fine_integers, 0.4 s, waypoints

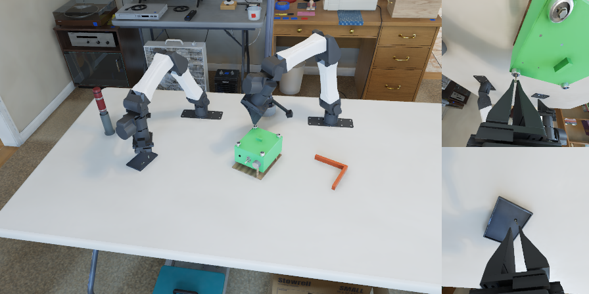R 400 -454 46, 5 -1 -100, -30 95 -2, 14. L 280 -18 135, -11 -46 -88, 96 -27 2, 6. Camera 1448 96 979, -75 -17 -64, -18 98 -5
39971,-45425,4586,-4752,30573,-235,1448,28000,-1786,13523,22156,16731,-5440,611

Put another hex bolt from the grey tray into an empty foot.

39628,-45789,2836,-5054,30994,-87,1448,28000,-1806,13544,22156,16729,-5451,359
